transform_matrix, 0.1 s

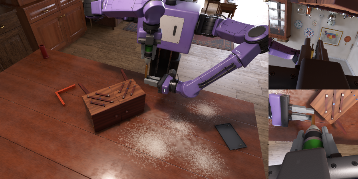R 423 2 369, 1 0 -100, 26 -96 1, 37. L 425 14 230, -10 -98 -14, 99 -10 0, 14. Base. Camera 1066 182 785, -68 -25 -69, -38 93 3
right matrix: 0.965 0.262 0.012 0.423 0.262 -0.965 -0.003 0.002 0.011 0.006 -1.000 0.369; gripper: 0.037
left matrix: 0.017 0.994 -0.104 0.425 0.141 -0.105 -0.984 0.014 -0.990 0.002 -0.142 0.230; gripper: 0.014
base: 0.000 0.000 0.000

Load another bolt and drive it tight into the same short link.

right matrix: 0.965 0.262 0.013 0.425 0.262 -0.965 -0.003 0.001 0.011 0.006 -1.000 0.375; gripper: 0.027
left matrix: 0.034 0.994 -0.106 0.426 0.147 -0.109 -0.983 0.028 -0.989 0.018 -0.149 0.231
